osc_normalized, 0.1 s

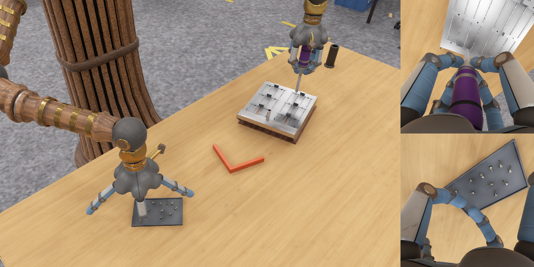R 711 -367 794, 0 0 -100, 86 -51 0, 12, tips 0 -16 162, 143 0 160, 0 16 163, -145 0 158. L 712 392 936, 3 -2 -100, -15 -99 2, 22, tips 0 21 177, 22 0 178, 0 -20 177, -19 0 178. Base. Camera 1260 -660 1630, -53 51 -68, 69 72 0

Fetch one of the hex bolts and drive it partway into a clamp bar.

[0.000, 0.000, 0.000, 0.000, 0.000, 0.000, 0.87, 0.000, 0.000, 0.000, 0.000, 0.000, 0.000, 0.000, 0.000, 0.000, 0.000, 0.000, 0.000, -0.004, -0.002, -0.006, 0.000, 0.000, 0.000, 0.93, 0.000, 0.000, 0.000, 0.000, 0.000, 0.000, 0.000, 0.000, 0.000, 0.000, 0.000, 0.000, 0.000, 0.000, 0.000]
